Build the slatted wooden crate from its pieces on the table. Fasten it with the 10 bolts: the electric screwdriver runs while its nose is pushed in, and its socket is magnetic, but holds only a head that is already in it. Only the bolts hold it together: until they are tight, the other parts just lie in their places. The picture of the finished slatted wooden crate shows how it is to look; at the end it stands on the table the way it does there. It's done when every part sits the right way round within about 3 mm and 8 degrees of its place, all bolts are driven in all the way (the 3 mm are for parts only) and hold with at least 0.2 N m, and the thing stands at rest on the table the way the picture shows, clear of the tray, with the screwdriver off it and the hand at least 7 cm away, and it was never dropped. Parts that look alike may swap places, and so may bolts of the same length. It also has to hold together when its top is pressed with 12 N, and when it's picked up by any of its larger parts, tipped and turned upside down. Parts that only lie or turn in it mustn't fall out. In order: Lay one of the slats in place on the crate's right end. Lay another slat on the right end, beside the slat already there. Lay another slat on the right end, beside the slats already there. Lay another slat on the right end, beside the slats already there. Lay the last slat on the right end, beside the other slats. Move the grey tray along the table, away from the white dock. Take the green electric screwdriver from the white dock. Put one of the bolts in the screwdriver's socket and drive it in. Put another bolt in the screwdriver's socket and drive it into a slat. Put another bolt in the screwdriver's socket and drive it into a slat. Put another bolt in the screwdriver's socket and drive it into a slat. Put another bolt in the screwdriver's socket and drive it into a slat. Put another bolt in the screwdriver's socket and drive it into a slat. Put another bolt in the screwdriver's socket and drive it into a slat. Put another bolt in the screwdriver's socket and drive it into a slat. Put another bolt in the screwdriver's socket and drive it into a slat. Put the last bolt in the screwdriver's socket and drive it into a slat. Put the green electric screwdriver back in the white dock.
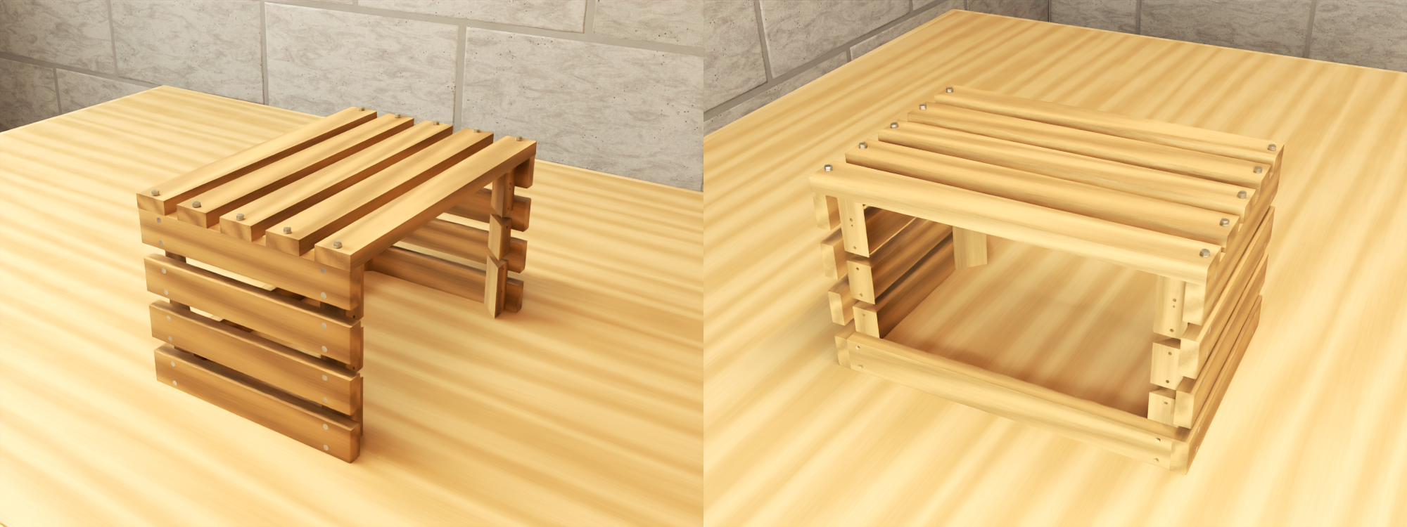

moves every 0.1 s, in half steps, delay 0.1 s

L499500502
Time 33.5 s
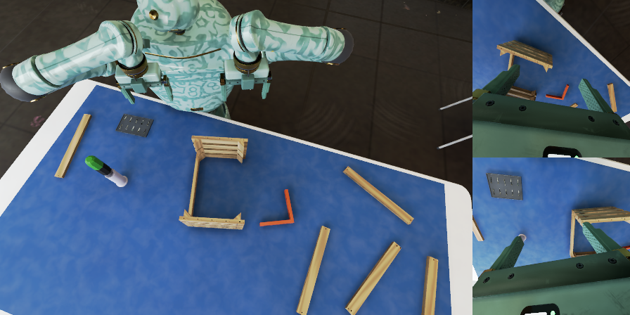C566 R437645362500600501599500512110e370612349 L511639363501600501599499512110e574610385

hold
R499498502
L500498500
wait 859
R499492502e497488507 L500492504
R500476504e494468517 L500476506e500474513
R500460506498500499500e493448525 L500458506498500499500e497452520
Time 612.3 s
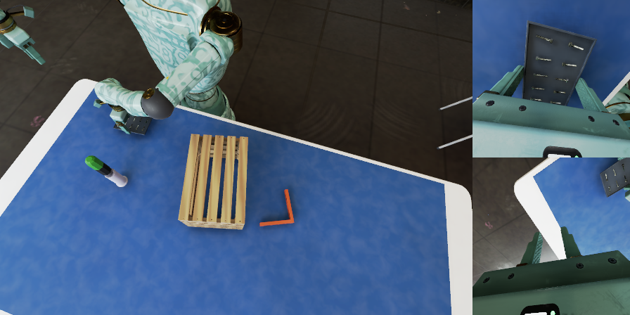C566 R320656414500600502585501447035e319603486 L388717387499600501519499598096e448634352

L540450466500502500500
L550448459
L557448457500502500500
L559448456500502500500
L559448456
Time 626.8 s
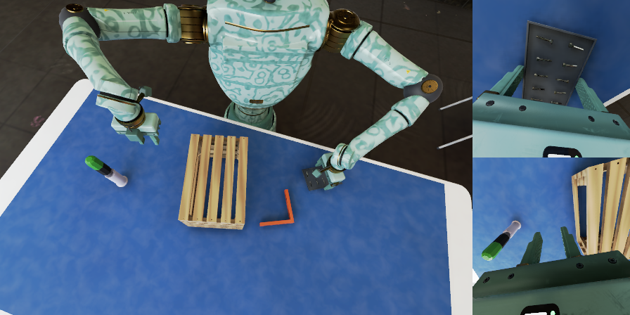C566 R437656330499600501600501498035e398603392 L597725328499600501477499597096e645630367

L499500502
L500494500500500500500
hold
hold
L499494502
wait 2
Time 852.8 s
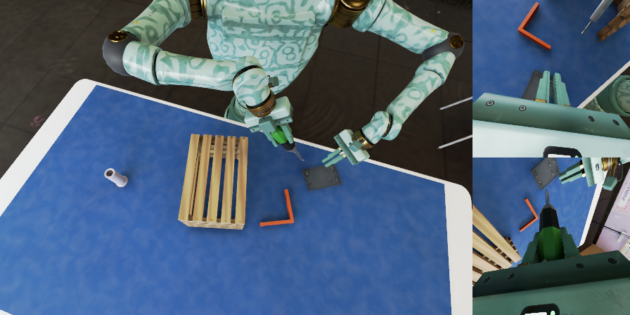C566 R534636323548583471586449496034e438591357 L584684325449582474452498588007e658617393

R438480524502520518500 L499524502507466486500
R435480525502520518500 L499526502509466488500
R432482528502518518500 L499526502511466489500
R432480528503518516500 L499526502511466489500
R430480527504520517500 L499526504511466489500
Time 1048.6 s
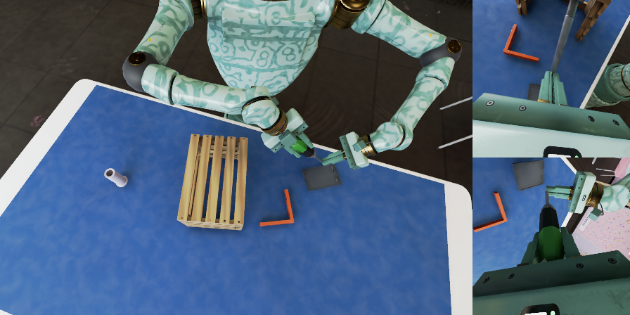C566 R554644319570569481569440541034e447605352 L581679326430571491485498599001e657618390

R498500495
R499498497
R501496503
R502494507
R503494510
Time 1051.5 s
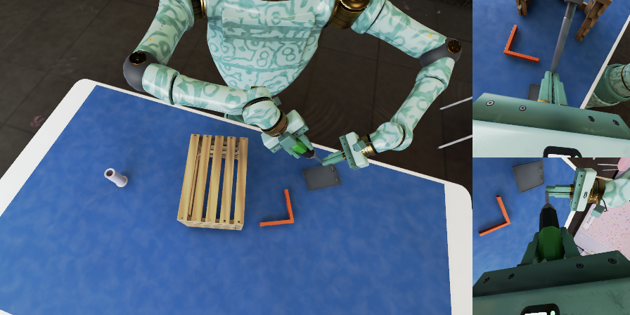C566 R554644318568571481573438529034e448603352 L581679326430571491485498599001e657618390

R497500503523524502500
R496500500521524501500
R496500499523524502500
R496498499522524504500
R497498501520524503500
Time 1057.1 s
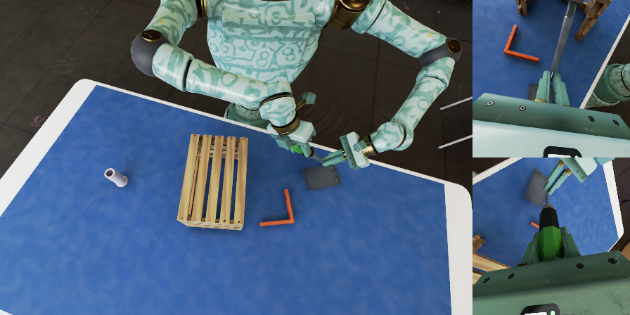C566 R551645319549586485570451448034e457589352 L582678326430571491485498599007e657617391

R476478491499502502500 L521494501500488494500
R463474480498502506500 L523504500501480492500
R453474472498502510500 L522514499502474488500
R445476465499502515500 L522522499506470485500
R441478459497504518500 L520526497506468485500
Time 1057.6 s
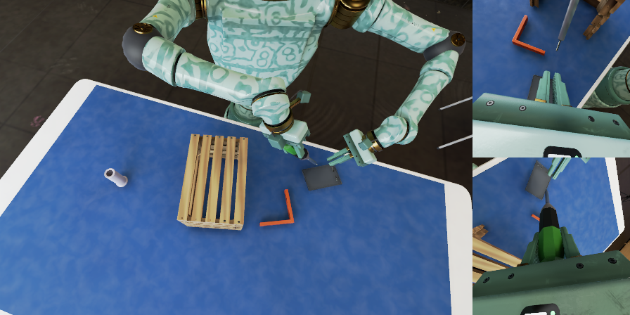C566 R542640315544589484572455447034e453586354 L587679325438576481468498595007e660615395

R439482458497504518500 L520526497506468485500
R439482458496504518500 L522526499507466486500
R438480454496504518500 L521526501509466486500
R436478453497504520500 L522526499509466488500
R436478453499504521500 L520524499509466488500
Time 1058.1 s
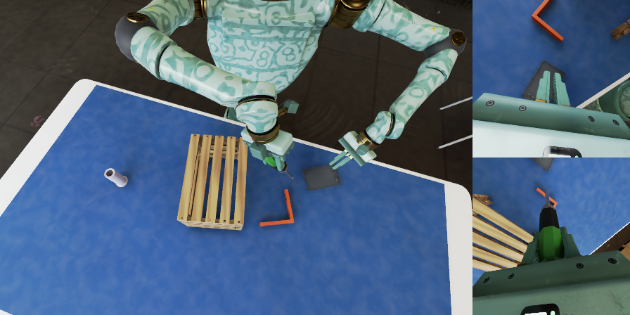C566 R526635303527594481577467446034e453582355 L593687324456585471441497581007e660616395

R436478455497504518500 L521524501509466486500
R436478455497502518500 L521526501511466487500
R436478455497502518500 L518526503512468490500
R438480455497504520500 L521526501512468490500
R438482455497504520500 L521526501512466490500
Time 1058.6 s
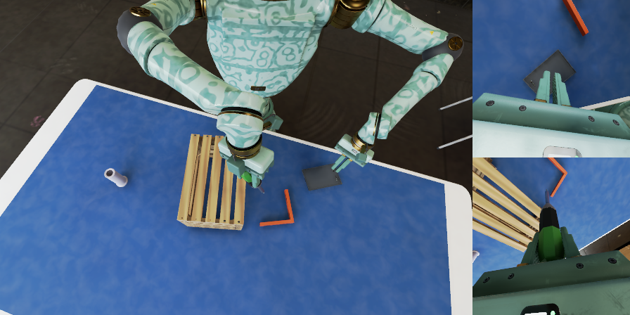C566 R508630290509597479581481444034e456580355 L599695324475592469419498559007e658618392

R438484455497504518500 L520524503514466492500
R436486455499504519500 L518524504514468492500
R438492455499504521500 L518524504515468493500
R443496459497502520500 L519526505515468495500e487504478
R451504467498502516500 L519526505515466495500
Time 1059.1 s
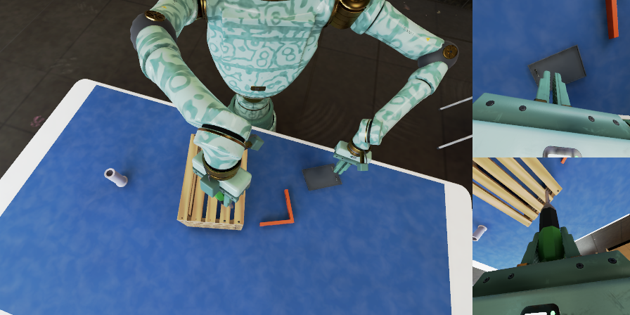C566 R491627278490597479581495442034e464582353 L605702324490597476405498531007e655620387

R462508475498502512500 L517524506515466495500
R476510485499502508500 L517524506516468497500
R488510493 L518524504515468499500
R496504499499500502500 L518524504515468499500
R500500500 L515524506515468499500
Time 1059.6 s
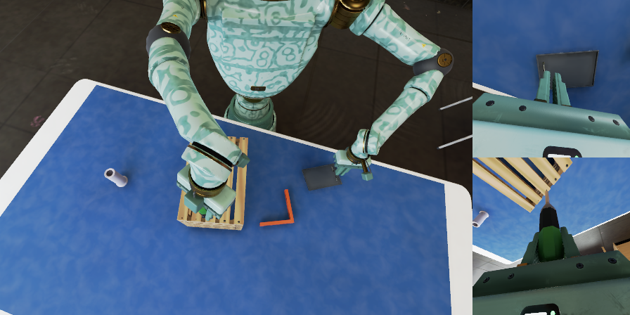C566 R484630273483596478580501441034e467586352 L610709325499599489400498500007e651623382

R499498502499500502500 L511526504513472500500
L509530503511478500500
L507530505506486500500
R501496503 L502528505504492501500
L501522503
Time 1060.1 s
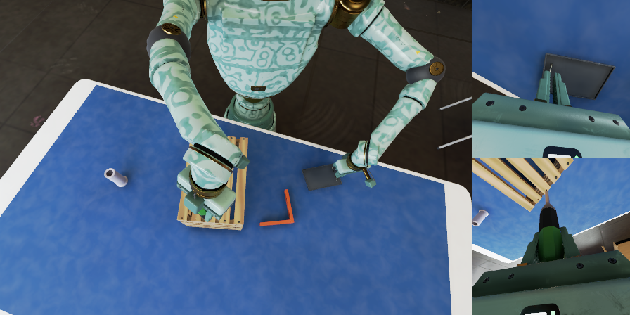C566 R484630273482596478580502441034e468586352 L613718326499600499402499479007e648627380

L502516501
hold
hold
hold
hold
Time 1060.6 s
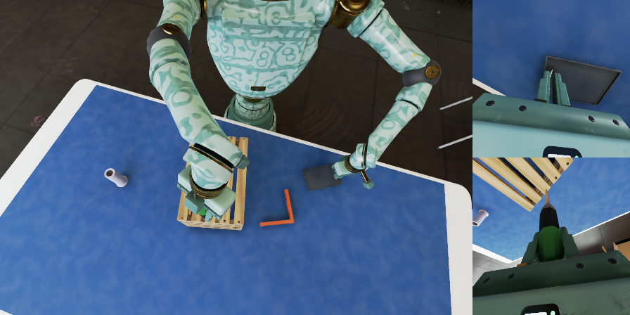C566 R484630273482596478580502441034e468586352 L613720325499600499402499479007e647628379

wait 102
R499496502
R497498501
R496500500
R497504501
R499506502
R501506503
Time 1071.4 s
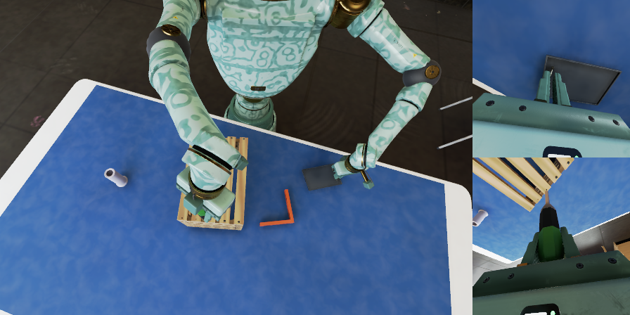C566 R483632273482596478580502441034e467587352 L613720325499600499402499479007e648628379

R501504503
hold
hold
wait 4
R499496502
hold
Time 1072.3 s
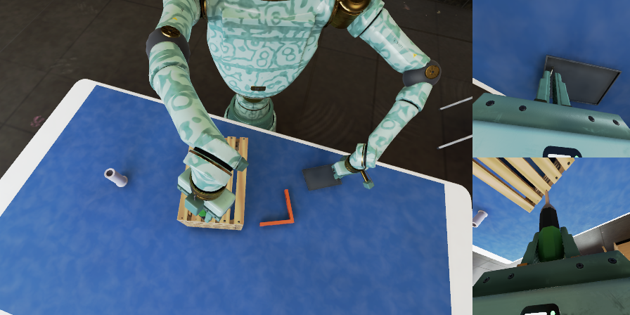C566 R483633273482596478580502441034e467587352 L613720325499600499402499479007e648628379

hold
hold
hold
hold
hold
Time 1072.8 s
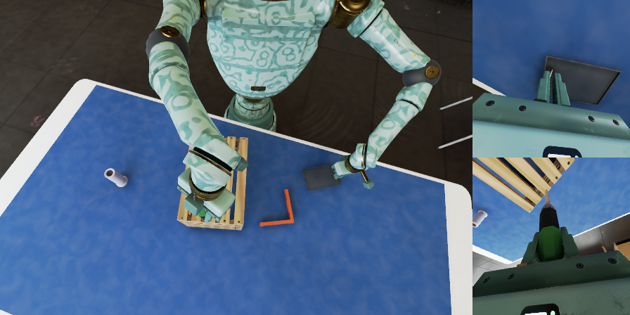C566 R483633273482596478580502441034e467587352 L613720325499600499402499479007e648628379

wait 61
R501498503 L500500500
R501500503 L501504496
R499504502 L502508494501502498500
R499506502 L503510493
R499506502 L504510495
R501506503 L500508500
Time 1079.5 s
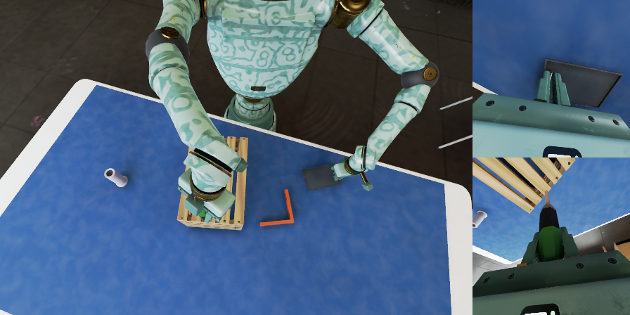C566 R483635273482596478581502441034e466588352 L614722324500600500402500480007e646630378

R501506503 L499506502
R501506503e497496501 L500502500498500499493
R499508502 Le500498500
R499508502
L500502500
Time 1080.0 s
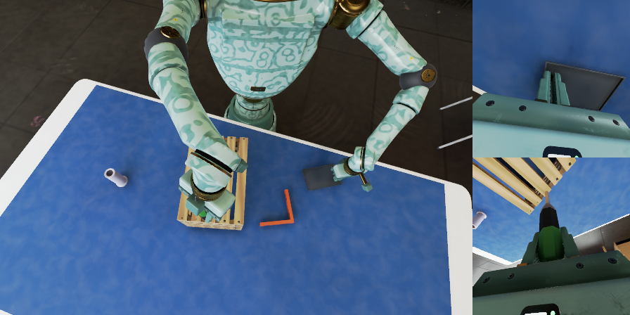C566 R483636273481596478580502441034e466587352 L614723324500600499402500479006e645630378

R500508500
R500506500 L499500502
L499498502
L497492501
L496486500
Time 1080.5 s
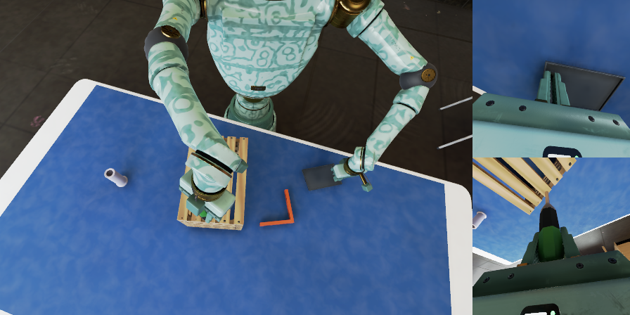C566 R483636273481596478580502441034e466587352 L614723324500600499402500480006e646630378

L491490497
R500506500 L485498494
R500508500 L487506495
L496510499
L500508500
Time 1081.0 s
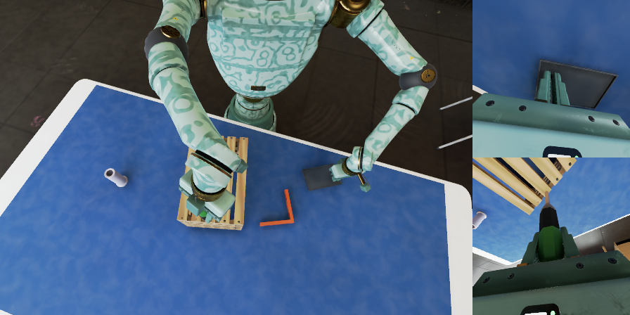C566 R483637273481596478580502441034e466587352 L611723323500600499402500479006e644630377

L500504500500502500514
L498502499500502500503
hold
hold
R499506502 L500496500
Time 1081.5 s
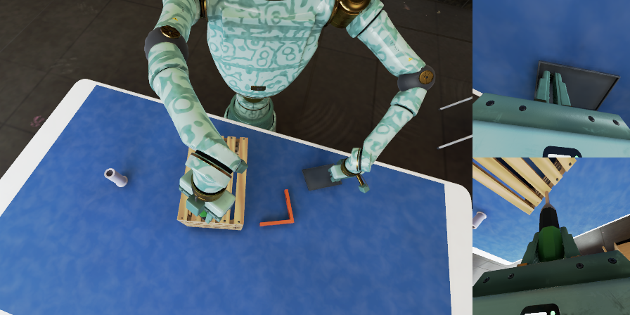C566 R483637273481596478580502441034e466587352 L611724323500600499402500480008e644631376

L499492502
R500506500 L499486504
L499484508
L500486511
R499506502 L499492508
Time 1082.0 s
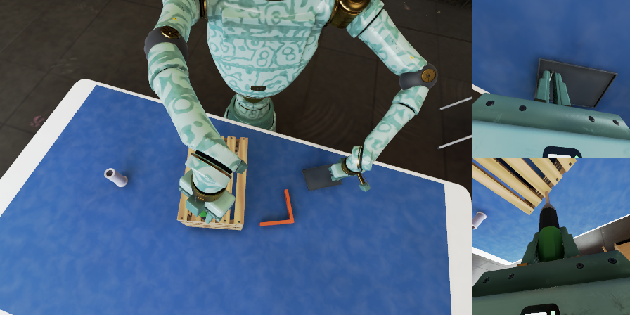C566 R483637273481596478580502441034e466588352 L611721324500600499402500480008e646629378

hold
L498498499
R500508500
hold
hold
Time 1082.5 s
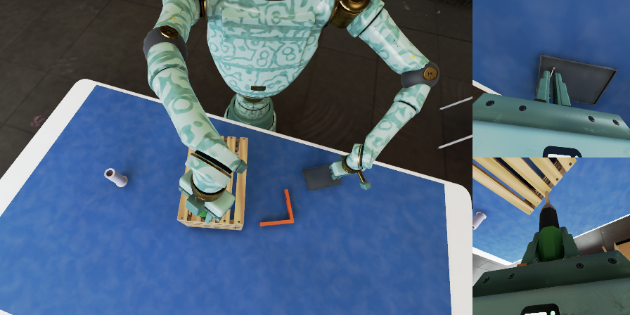C566 R483637273481596478580502441034e466588352 L611720325500600499402500480008e646629378

hold
hold
hold
hold
hold
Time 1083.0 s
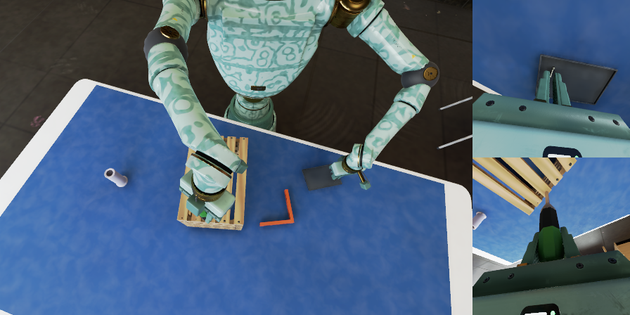C566 R483637273481596478580502441034e466588352 L611720325500600499402500480008e646629378

R500508500
hold
hold
hold
hold
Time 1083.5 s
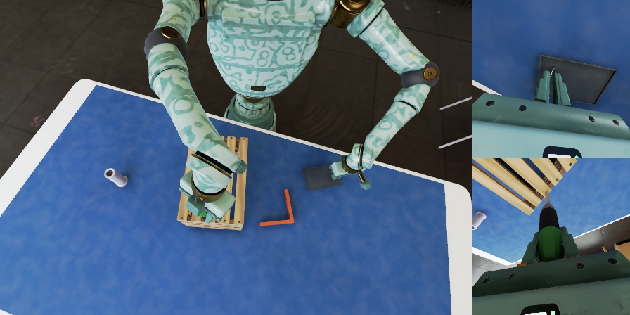C566 R483638273481596478580502441034e466588352 L611720325500600499402500480008e646629378

hold
hold
hold
R499508502
hold
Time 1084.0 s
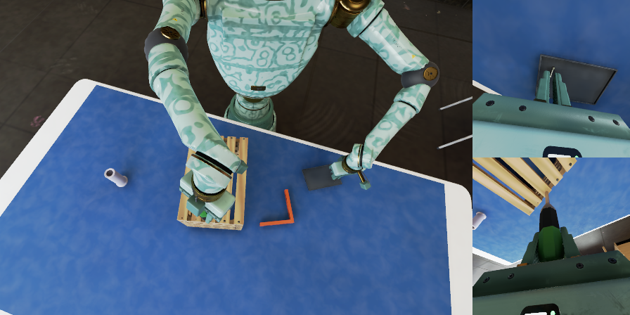C566 R483638273481596478580502441034e465588352 L611720325500600499402500480008e646629378

hold
R500506500
hold
hold
R500506500
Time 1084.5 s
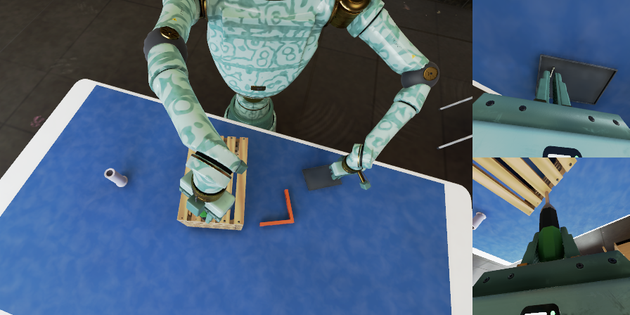C566 R483638273481596478580502441034e465588352 L611720325500600499402500480008e646629378

hold
hold
hold
hold
R500506500501502498490
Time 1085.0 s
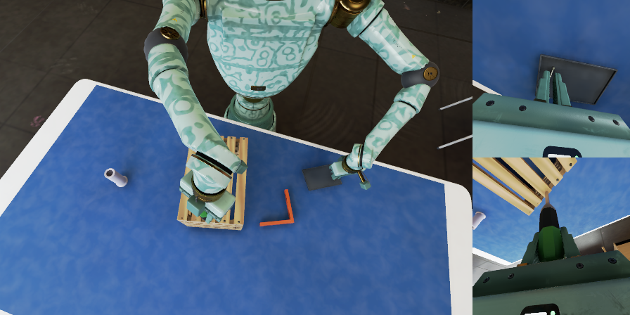C566 R483638273482596478581502442034e465588352 L611720325500600499402500480008e646629378

R500506500500502500490
R500504500500502500490
R500502500
R500496500
R499488502
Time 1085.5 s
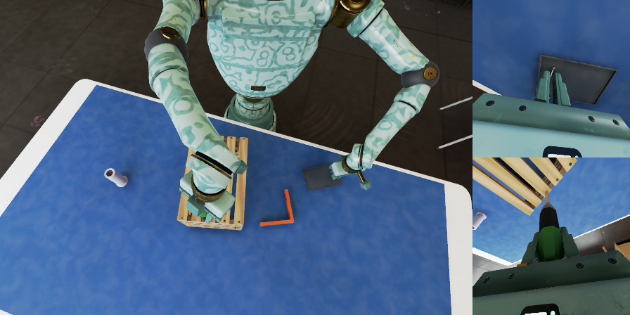C566 R483638273481596478580502440034e466588352 L611720325500600499402500480008e646629378

R499476502
R499460502
R500456504
R500468504
R500480500 L499500502
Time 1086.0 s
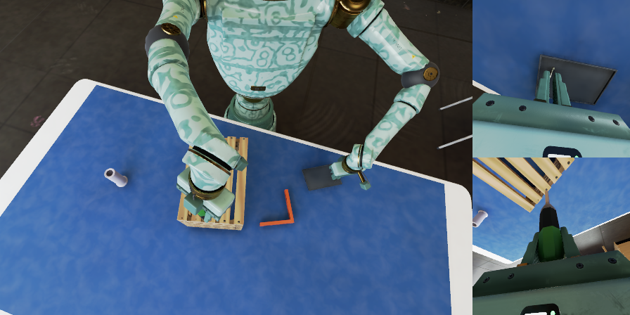C566 R483631273482596478580502440034e467585352 L611720325500600499402500480008e646629378

R500490500
hold
hold
hold
hold
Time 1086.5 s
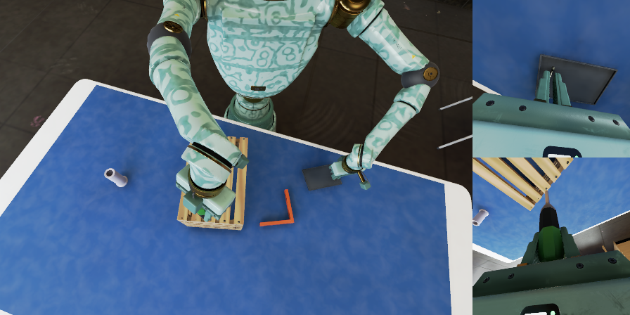C566 R483629273482596478580502440034e468585352 L611721325500600499402500480008e646629378

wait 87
L499500502
L499504502499504502500
L499508502499506502500
L502512501500506500500
L501512503500506500500
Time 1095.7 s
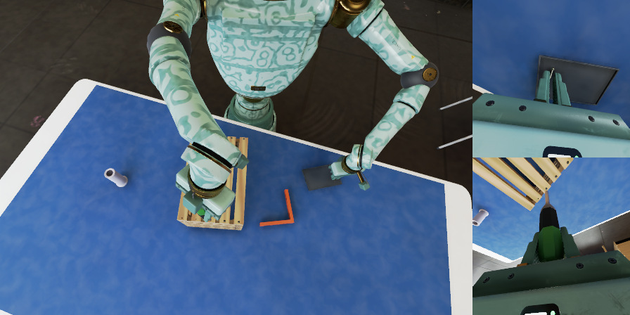C566 R483629273482596478580502440034e468585352 L611722325500600499401499484008e646630378

L499512502
L499508502
L499506502
hold
hold
L500502500500500500492
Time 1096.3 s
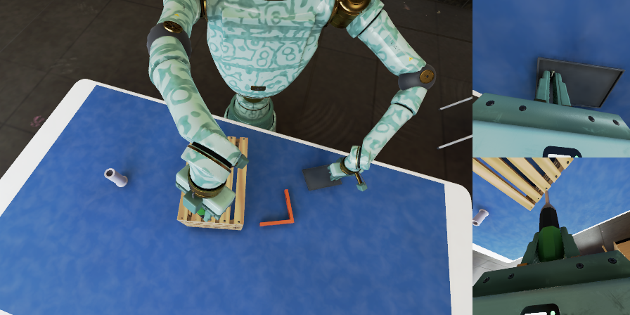C566 R483629273482596478580502440034e468585352 L611724325499600499401499485008e645631378

hold
hold
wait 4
L501500503
L501496503
L501486503
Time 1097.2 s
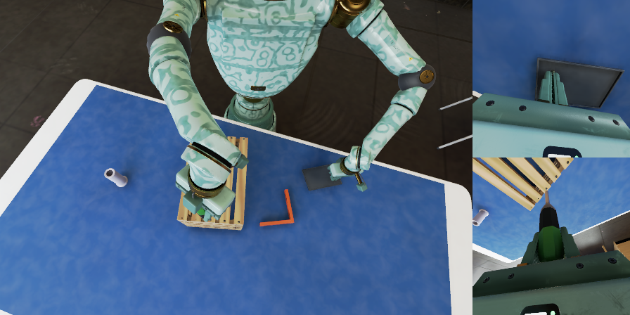C566 R483629273482596478580502440034e468585352 L611724325499600499401499485001e645631378

L499476502
L496468500498506499500
L492466499494514500500
L490466498489522500500
L485470499487528501500
